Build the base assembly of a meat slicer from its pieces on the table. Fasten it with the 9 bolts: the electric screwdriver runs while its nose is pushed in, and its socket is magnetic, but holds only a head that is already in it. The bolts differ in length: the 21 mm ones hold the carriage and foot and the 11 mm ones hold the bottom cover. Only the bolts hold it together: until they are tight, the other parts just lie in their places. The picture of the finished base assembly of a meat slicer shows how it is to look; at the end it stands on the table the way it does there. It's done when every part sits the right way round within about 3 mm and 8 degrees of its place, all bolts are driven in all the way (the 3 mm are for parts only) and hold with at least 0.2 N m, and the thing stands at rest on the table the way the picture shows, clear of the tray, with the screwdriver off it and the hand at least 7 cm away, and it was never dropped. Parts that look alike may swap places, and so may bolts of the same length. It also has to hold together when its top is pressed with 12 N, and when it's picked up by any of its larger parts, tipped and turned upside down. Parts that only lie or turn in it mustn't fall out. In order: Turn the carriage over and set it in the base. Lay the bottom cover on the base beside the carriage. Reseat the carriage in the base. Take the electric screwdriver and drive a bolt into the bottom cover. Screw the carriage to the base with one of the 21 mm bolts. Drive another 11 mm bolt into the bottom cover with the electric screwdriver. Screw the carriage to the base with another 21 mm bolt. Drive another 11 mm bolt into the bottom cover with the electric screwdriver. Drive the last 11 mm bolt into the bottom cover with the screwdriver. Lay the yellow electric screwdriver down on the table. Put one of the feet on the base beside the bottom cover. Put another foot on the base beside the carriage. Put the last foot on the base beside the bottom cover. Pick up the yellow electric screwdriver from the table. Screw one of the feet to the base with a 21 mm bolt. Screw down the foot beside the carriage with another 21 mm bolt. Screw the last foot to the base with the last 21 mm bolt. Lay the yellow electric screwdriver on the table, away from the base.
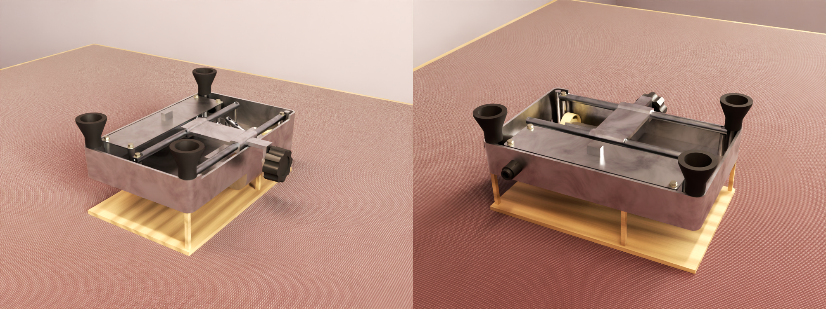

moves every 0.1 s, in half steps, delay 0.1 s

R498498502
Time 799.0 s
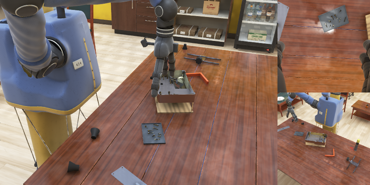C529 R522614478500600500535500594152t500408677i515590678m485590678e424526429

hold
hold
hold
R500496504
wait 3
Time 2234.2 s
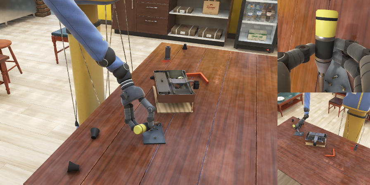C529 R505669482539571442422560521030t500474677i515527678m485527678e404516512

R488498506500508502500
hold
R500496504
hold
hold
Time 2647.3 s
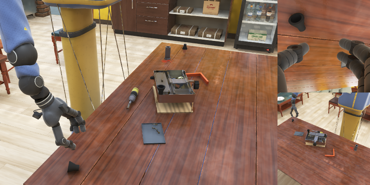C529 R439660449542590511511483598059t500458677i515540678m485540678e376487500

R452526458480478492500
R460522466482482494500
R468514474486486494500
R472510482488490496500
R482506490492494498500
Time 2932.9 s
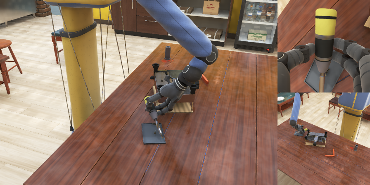C529 R517668513442579520578546542031t500473676i515527678m485527678e489522508

R498494502
hold
hold
hold
hold
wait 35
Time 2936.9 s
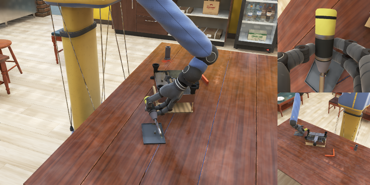C529 R516668513442579520578546542031t500473676i515527678m485527678e489522508

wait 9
Rt500519493
hold
R498486502502504496500
R498472502508510492500
R498454496512516488500e456476472
R500440490516522486500
R502434490520524484500
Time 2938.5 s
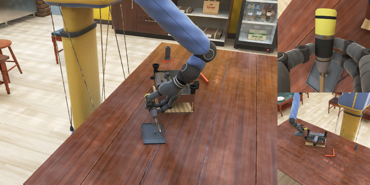C529 R517664513448581528583540539031t500473676i515527678m485527678e482518504

R504436492522526482500e436466473
R506440494520528482500
R504444496520530484500e434480479
R500450500520530484500
R500452502522528484500
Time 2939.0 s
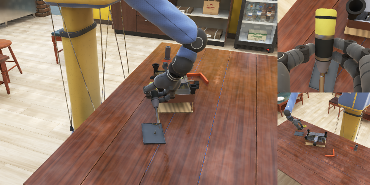C529 R519649511470580552595521523031t500473676i515526678m485527678e461510496

R500456502520530484500
R500456502520532484500
R498458504520532484500
R496460504520530484500
R498460506518530486500
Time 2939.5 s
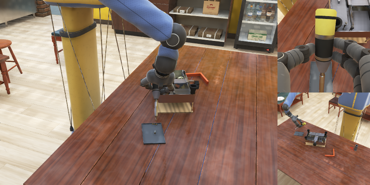C529 R520638511497572569600505499031t500473676i515526678m485527678e437509492

R500462508518532486500
R498464510518534484500
R494464510518534484500
R494464510518532484500
R496466512518532484500
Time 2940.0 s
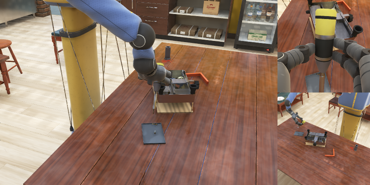C529 R520629513527559576595495471031t500473676i515526678m485527678e411510492

R498468514518534484500
R496468514516534484500
R494468514516534484500
R496468516516534484500
R496472518516534484500
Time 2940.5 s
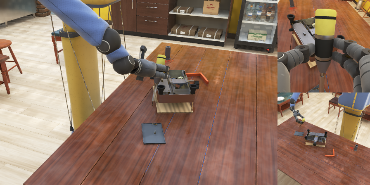C529 R521621516555543572582489444031t500473676i515526678m485526678e390506496

R496474516516534484500
R496476518516536484500
R496474520516536484500
R496474522516534484500
R494476522514534484500
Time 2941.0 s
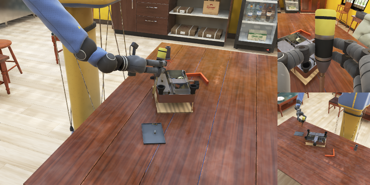C529 R521614520579525556560489421031t500473676i515526678m485526678e381503498

R496480524514534484500
R496482524514534482500
R498482526512534482500
R496482526512532484500
R498484524512532484500
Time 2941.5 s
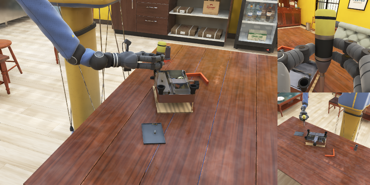C529 R521609524595508531532493405030t500473676i515526678m485526678e382506498

R498486522512532484500
R498496524510524488500
R498508524508516492500
R500516526504510494500
R498522526e534540496
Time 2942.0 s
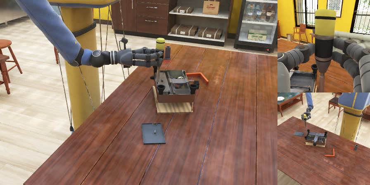C529 R520608529600496508508500400030t500473676i515526678m485526678e388516497

R498518518
hold
R500496506
hold
R498496504
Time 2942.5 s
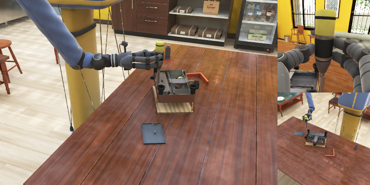C529 R520612532600495506506501400030t500473676i515526678m485526678e393521497

hold
hold
hold
Rm500483494
hold
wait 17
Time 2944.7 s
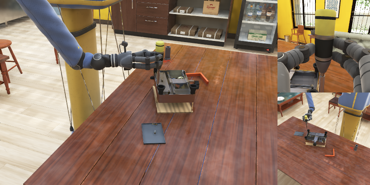C529 R520612532600495506506501400030t500473676i515526678m485526678e393521497

hold
hold
hold
hold
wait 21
R502496508
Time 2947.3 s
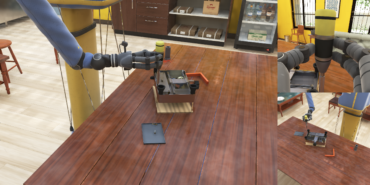C529 R520612532600495506506501400030t500473676i515526678m485526678e393521497

R514496526
R524502540
R522514538
R512524524
R504528512
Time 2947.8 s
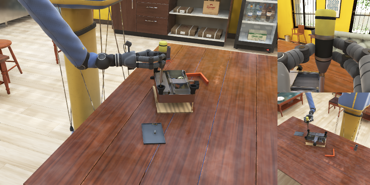C529 R525615539600495506506501400030t500473676i515526678m485526678e397526496

R498526506
R496520502
R498512502
hold
hold
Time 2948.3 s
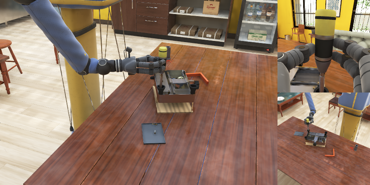C529 R525621539600495506506501400030t500473676i515526678m485526678e401531497

hold
hold
R498496502
hold
hold
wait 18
